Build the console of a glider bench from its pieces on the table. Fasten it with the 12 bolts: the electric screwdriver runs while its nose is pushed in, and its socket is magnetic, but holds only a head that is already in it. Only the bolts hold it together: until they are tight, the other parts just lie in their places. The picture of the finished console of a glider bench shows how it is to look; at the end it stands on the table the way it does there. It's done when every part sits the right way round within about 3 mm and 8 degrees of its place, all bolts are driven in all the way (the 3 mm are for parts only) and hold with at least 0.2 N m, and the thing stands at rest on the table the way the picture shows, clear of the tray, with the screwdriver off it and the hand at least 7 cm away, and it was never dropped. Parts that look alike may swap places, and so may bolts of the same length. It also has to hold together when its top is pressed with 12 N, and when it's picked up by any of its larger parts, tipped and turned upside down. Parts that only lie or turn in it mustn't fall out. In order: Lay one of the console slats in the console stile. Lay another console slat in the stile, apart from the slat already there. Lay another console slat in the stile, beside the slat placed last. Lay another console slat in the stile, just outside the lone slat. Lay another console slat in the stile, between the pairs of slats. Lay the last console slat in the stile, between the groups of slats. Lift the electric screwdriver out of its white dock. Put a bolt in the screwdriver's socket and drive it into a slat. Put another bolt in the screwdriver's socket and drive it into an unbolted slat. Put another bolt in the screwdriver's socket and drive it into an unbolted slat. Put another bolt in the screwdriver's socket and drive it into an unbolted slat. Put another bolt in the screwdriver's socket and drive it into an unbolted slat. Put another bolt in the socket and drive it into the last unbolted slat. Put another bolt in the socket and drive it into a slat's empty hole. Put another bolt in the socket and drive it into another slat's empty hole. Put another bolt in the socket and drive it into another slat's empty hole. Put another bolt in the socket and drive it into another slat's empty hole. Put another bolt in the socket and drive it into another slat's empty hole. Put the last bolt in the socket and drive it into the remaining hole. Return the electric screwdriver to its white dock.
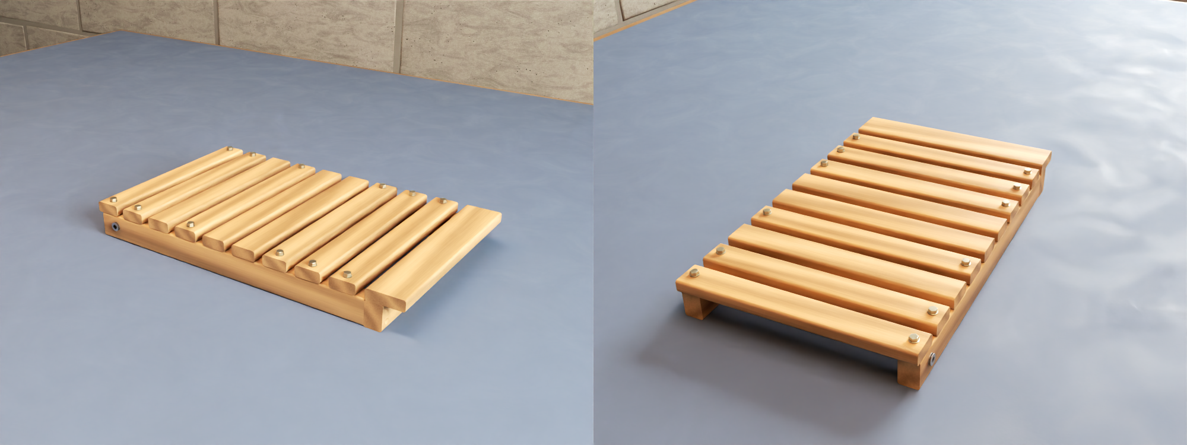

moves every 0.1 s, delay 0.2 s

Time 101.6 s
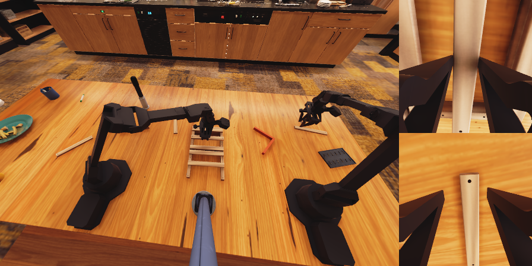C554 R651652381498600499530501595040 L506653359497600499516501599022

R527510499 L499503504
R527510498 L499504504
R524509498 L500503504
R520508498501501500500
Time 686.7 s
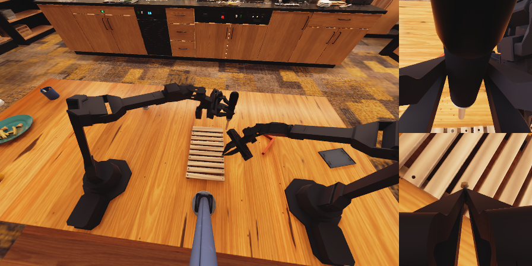C554 R529642326438576484456483588002 L537602357590540483478508403029

R507472503476513532500 L498444477503504493500
R507474515479517532500 L498444477503504493500
R510474524484519531500 L497444476503504493500
R512474528489520529500 L496445475503504493500
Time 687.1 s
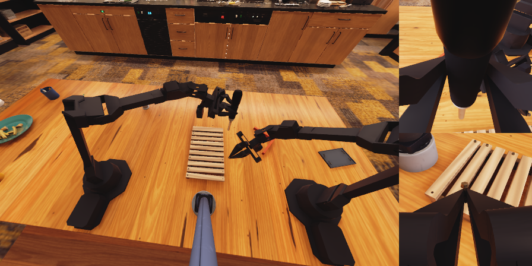C554 R533635321417546469463496593002 L538596352589540479474508404029

R509470527494517522500 L495445474503504493500
R503464523498511514500 L495446474503504493500
R498465517501505507500 L495446474503504493500
R497466512 L494447474503504493500
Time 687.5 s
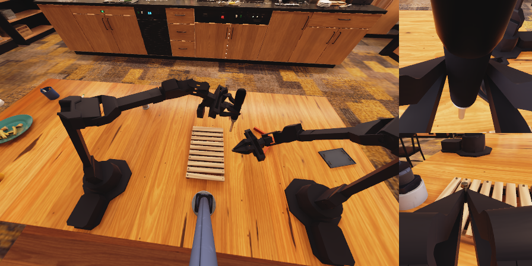C554 R536628328403515482482501598002 L539591346588540476470507405029

R497472510 L493448474503504493500
R498479507 L493448474503504493500
R498483506 L492452475
L491458477502503494500
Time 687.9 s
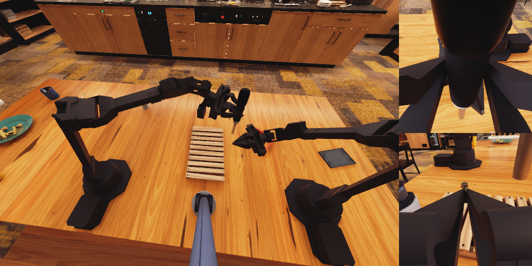C554 R536621332401510486486502599002 L539586339587540472467507406029

R499486504 L491463481
L492470485501502495500
R499489503 L492474490
R500492502502500502500 L493475493
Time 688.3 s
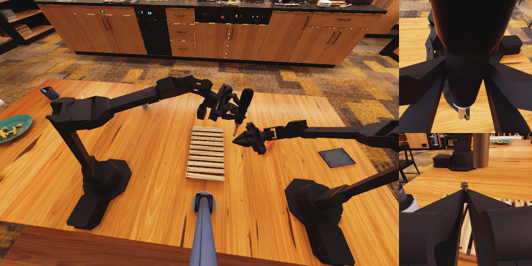C554 R536620333401510486486502599002 L538582333586540469464508407029

L494476495
R500493502 L496477497501500495500
L496478497
hold
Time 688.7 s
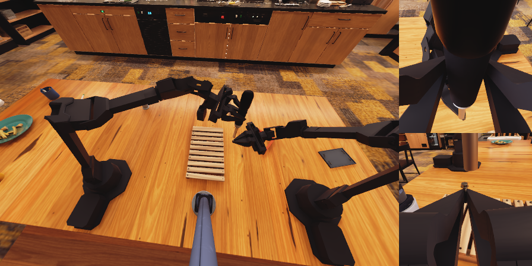C554 R536619333401510486486502599002 L538583332586541469463507407029

hold
hold
hold
hold
hold
hold
hold
hold
hold
hold
hold
hold
hold
hold
hold
hold
hold
hold
hold
hold
hold
hold
hold
hold
hold
hold
hold
hold
hold
hold
hold
hold
hold
hold
hold
hold
hold
hold
hold
hold
L497477498
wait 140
R500493501
R500489503
R501485504502501502500
R501483505503501502500
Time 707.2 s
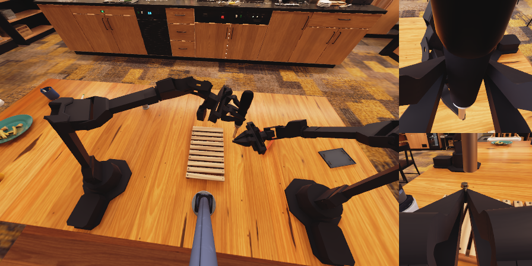C554 R536619333401510486486502599002 L538583332586540469463508408029

R501481506
R500482505
R500483505 L497479498
R499480504503500503500 L497483498501500497500
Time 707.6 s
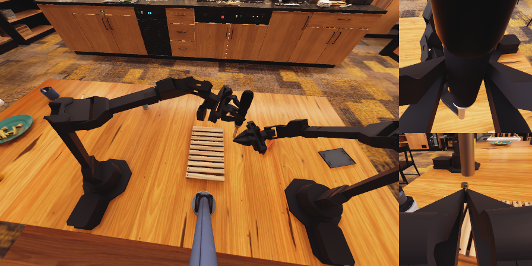C554 R536618334401510486487502599002 L538583332586540469463508408029

R498476504504500505500 L497487498501500498500
R498473505504500507500 L496491498501500499500
R497468505505500508500 L496494499501501500500
R497468505 L496495498
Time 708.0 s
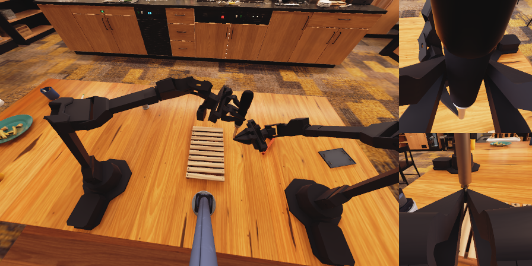C554 R536616334401510486486503599002 L538583332586540469463508407029

R497469504 L496496498
R497470504504501507500
R498471503
R498470503 L497495498500500500500
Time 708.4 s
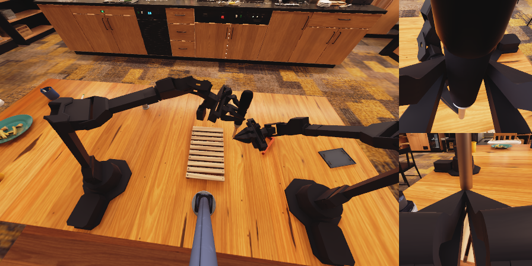C554 R535615334401508485485502599000 L538583332586541469462508408029

R499472504
R499480503503501504500 L497491498501500498500
R500487502503501502500 L498487498501500497500
R500489501 L498486498
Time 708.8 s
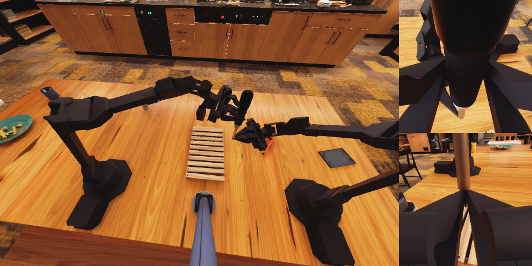C554 R535614334401508485486503599000 L538583332586541469463507407029

hold
hold
R500488501502501503500
hold
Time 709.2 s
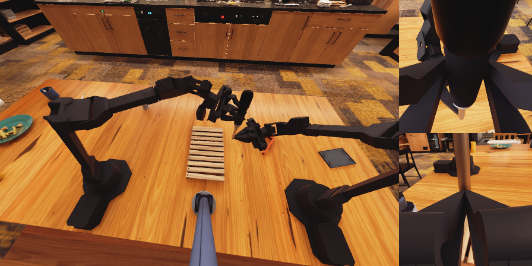C554 R535614335401508486486503599000 L538583332586541469463507408029

hold
hold
hold
hold
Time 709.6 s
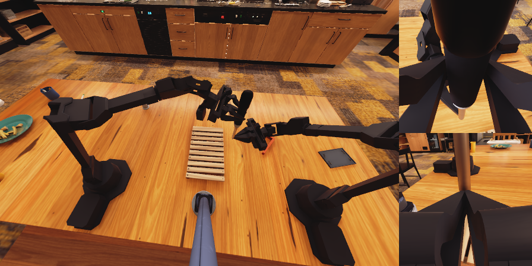C554 R535614335401508486486502599000 L538583332586541469463507408029

hold
hold
hold
hold
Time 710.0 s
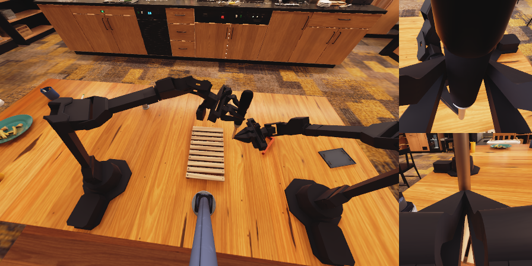C554 R535614335401508486486502599000 L538583332586541469463507408029

hold
hold
hold
hold
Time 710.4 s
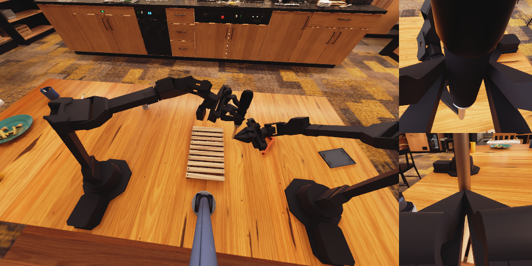C554 R535614335401508486486502599000 L538583332586541469463507408029

hold
hold
hold
hold
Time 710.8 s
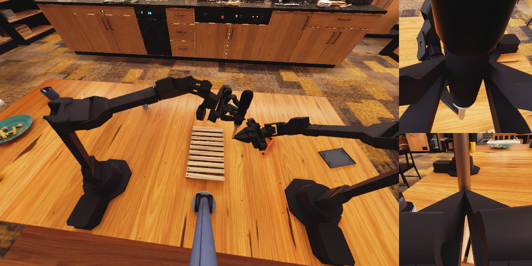C554 R535614335401508486486502599000 L538583332586541469463507408029

hold
hold
hold
hold
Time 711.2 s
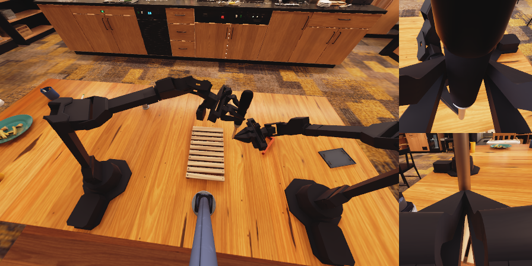C554 R535614335401508486486502599000 L538583332586541469463507408029

hold
hold
hold
hold
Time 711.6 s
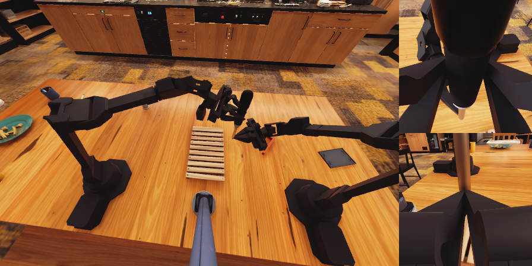C554 R535614335401508486486502599000 L538583332586541469463507408029

hold
hold
hold
hold
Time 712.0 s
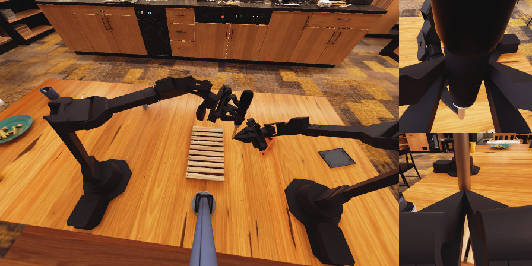C554 R535614335401508486486502599000 L538583332586541469463507408029

hold
hold
hold
hold
hold
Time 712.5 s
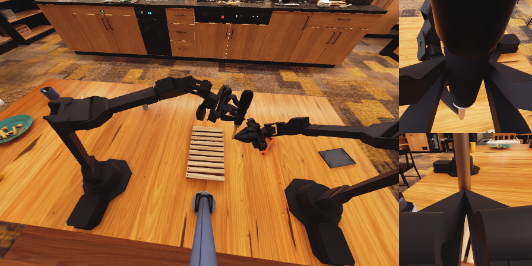C554 R535614335401508486486502599000 L538583332586541469463508408029

hold
hold
hold
hold
hold
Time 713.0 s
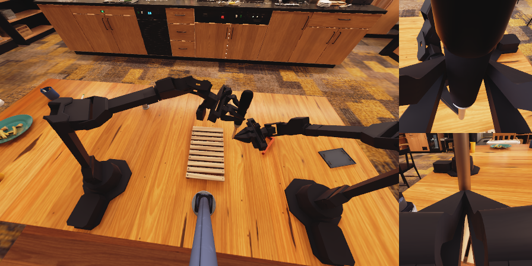C554 R535614335401508486486503599000 L538583332586541469463507408029

hold
hold
hold
hold
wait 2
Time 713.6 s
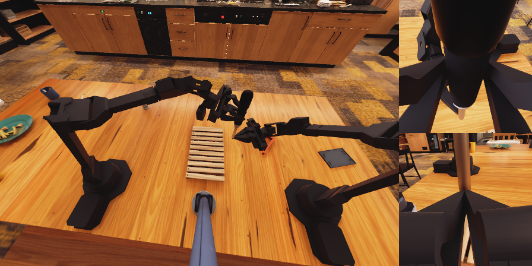C554 R535614335401508486486503599000 L538583332586541469463508408029

hold
hold
hold
hold
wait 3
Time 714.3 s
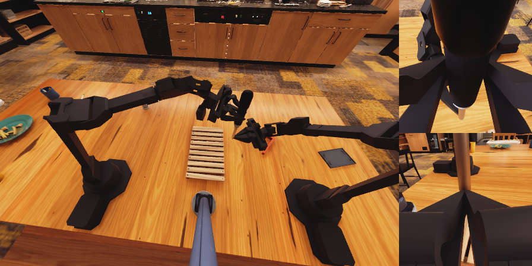C554 R535614335401508486486503599000 L538583332586541469463508408029

hold
hold
hold
hold
hold
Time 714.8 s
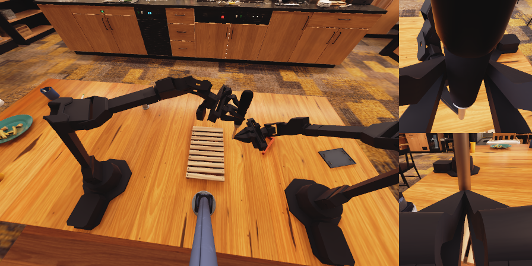C554 R535614335401508486486503599000 L538583332586541469463508408029

hold
hold
hold
hold
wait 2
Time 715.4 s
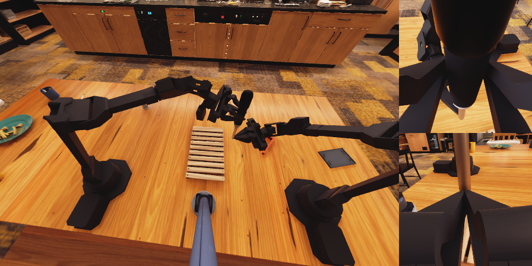C554 R535614335401508486486503599000 L538583332586541469463508408029

hold
hold
hold
R499488501502501502514
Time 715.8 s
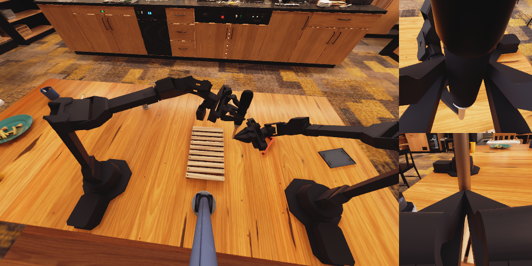C554 R535614335401508486486503599000 L538583332586541469463508408029

hold
hold
hold
R500488500
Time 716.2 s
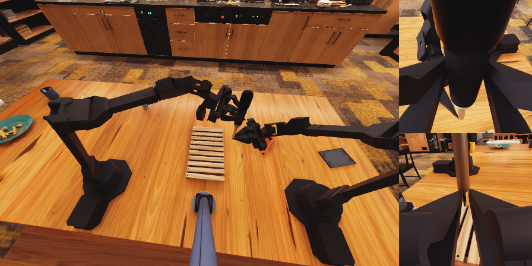C554 R535614335401508486487503599010 L538583332586541469463507408029

hold
R503489500 L498482499
R511492501502499502500 L499473499501500496500
R521495503 L500470503500499496500
R533496505503499501500 L500480513500497496500
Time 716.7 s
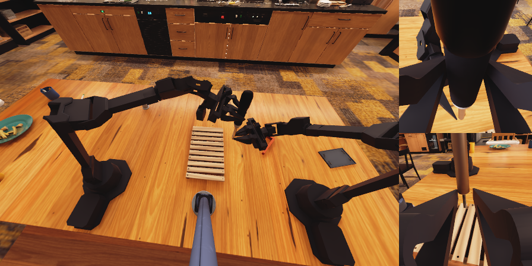C554 R535614335401508487487503599014 L538583332586541469463507408029

R541498508507500499500 L500500524500495496500
R546499512518499496500 L500520534500493497500
R548500516528499492500 L500534541499491497500
R549503517535498488500 L498542543498490498500
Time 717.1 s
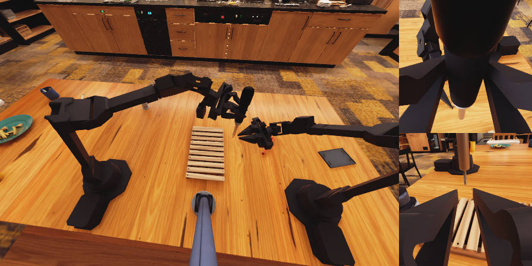C554 R543615336401509486486502599014 L538581334586540470464508407029

R549504519537497485500 L496543540499490498500
R551505518538497483500 L495541535499491499500
R553506518538496481500 L496536527499493498500
R556507517537495479500 L497527518
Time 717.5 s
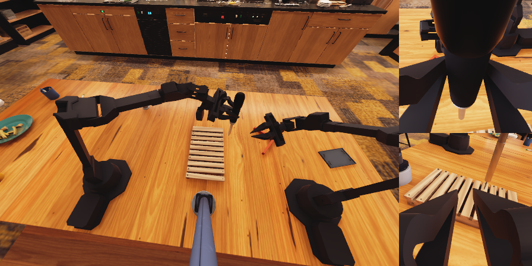C554 R559618341403524489483473595014 L538596346589540477472508404029

R559508516535494478500 L499519511
R562508514534493476500 L499510507
R565508513532493475500 L499504505
R568507511531492473500 L499499504
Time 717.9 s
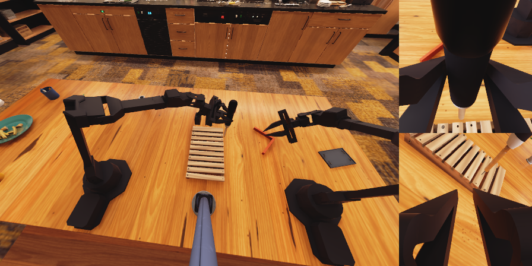C554 R576622346412547497468445577014 L536610353589541482477508403029

R571507509528491472500 L499496504
R573507506525490471500
R574506503521490471500 L500492503
R575506501518489471500
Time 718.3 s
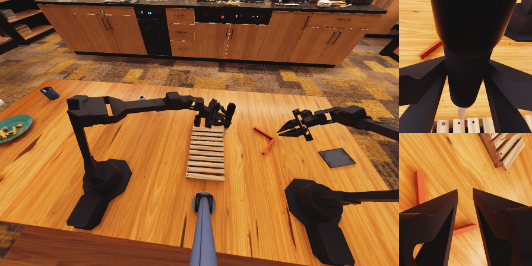C554 R597627348427568508445436553014 L536614354589541482477507403029

R575506499515489471503 L500488502
R575507496511488472500 L501481501501499496500
R575508494507488473500 L501477501
R574508491504488474500 L501476501
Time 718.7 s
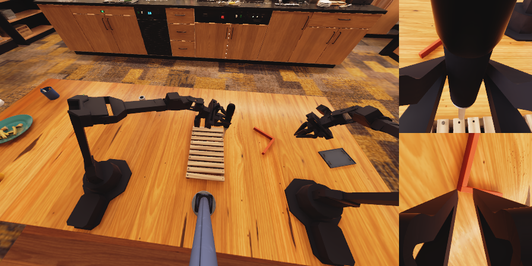C554 R620632348449585515422448533016 L536615354589541482477507403029

R574510488501487476500
R573513484499487477500 L501475501502500495500
R572514480497486479500 L501475501
R569517476495487480500
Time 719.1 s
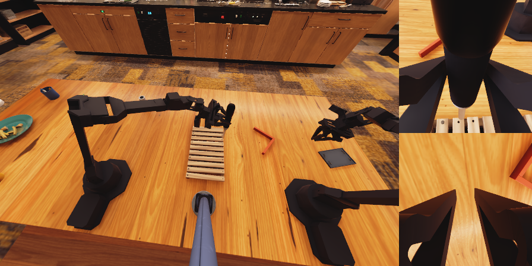C554 R642636344473595513406470518017 L536615354589541482477506403029

R560522475494488483500
R544530475495491487500
R526537477496494492500
R512537480
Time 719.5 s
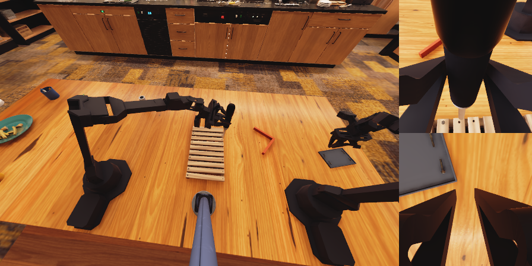C554 R663642337492600505400492504017 L536615354589541482477507403029

R505531486
R502523490
R501516493
R501511495
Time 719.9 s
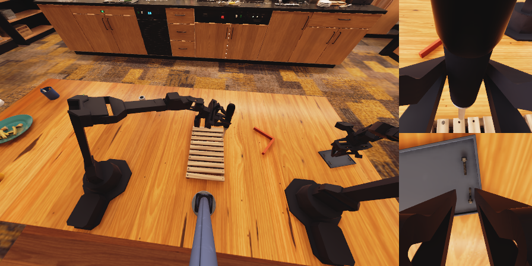C554 R669653330498600501400498499017 L536615354589541482477507403029

R501508497
R501505498
R502503499
hold
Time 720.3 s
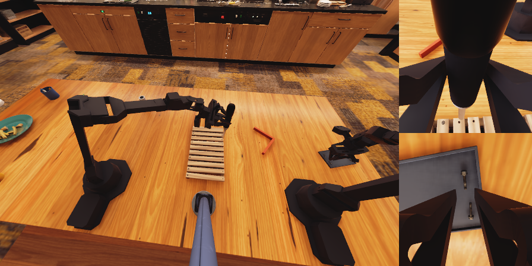C554 R669658328498600501400498499017 L536615354589541482477507403029

hold
R502498501
R502496502501500499500
hold
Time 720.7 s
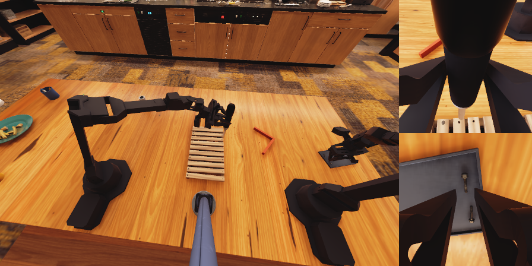C554 R669659328498600501400498499017 L536615354589541482477507403029

hold
hold
hold
hold
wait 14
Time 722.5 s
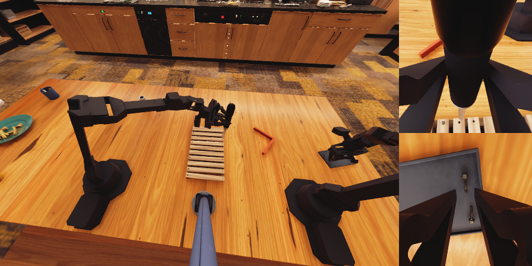C554 R669659328498600501400498499017 L536615354589541482477507403029

hold
hold
hold
hold
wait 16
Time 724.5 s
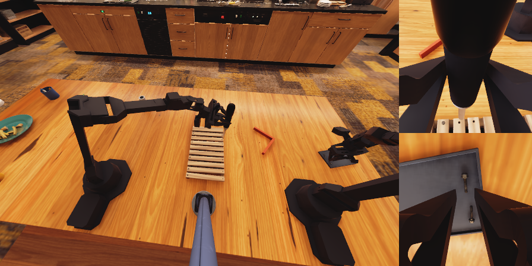C554 R669659328498600501400498499017 L536614354590541482477507403029

hold
hold
hold
hold
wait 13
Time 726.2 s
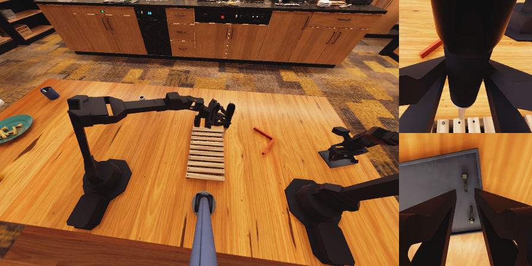C554 R669659328498600501400498499017 L536614354590541482477507403029

hold
hold
hold
hold
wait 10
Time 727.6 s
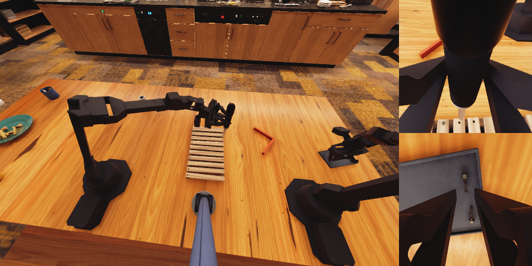C554 R669659328498600501400498499017 L536614354590541482477507403029

hold
hold
hold
hold
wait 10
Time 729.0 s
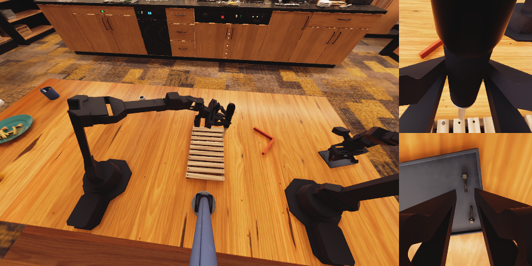C554 R669659328498600501400498499017 L536614354590541482477507403029

hold
R502497502501500499491 L501478501
R502500500 L500486501501499497500
R502504499500500500500 L500495502500499497500
R502506498 L499499503
R501507497 L499501504
R501505498 L499500505
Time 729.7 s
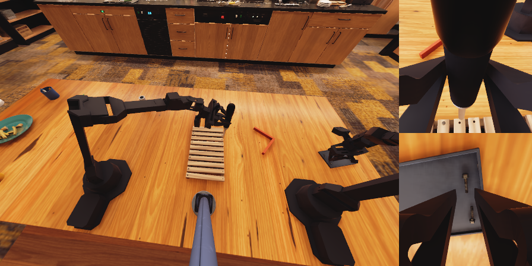C554 R670659327498600501400498499017 L536615354590540482477507403029

R501504498 L499496505
R501503498 L499494504
R501503498 L500493503
L501493502
